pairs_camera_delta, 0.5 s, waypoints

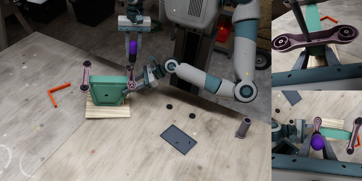R -14 -159 1084, -5 78 63, -100 -1 -7, 33. L -51 -11 1235, -86 41 31, -7 -70 71, 47. Base. Camera 976, 0 -72 -70

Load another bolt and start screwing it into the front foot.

R: position x=+1 y=+0 z=+0 rotation rx=-0.2 ry=+0.6 rz=-0.8 grip=-9 | L: position x=-2 y=+0 z=+0 rotation rx=+0.1 ry=+0.0 rz=-0.1 grip=-10 | base forward=+0 left=+0 turn_left=+0.0
